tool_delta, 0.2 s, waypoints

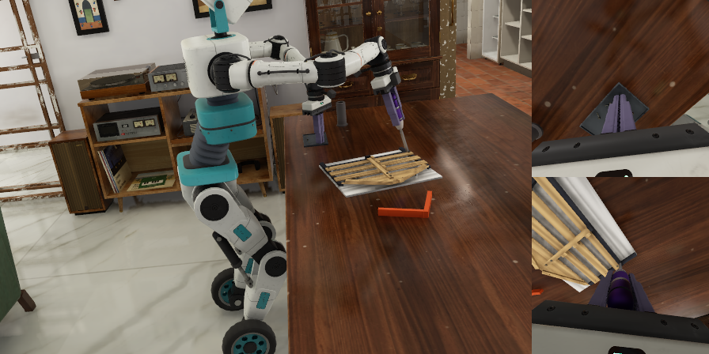R 385 524 1686, 25 97 -4, 53 -11 84, 35. L 134 648 1940, 0 100 0, -67 0 -74, 2. Base. Camera 663, -5 37 93, 99 13 0

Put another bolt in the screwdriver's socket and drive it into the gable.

R511494500494490500465 L501501502500500500498 B500500500
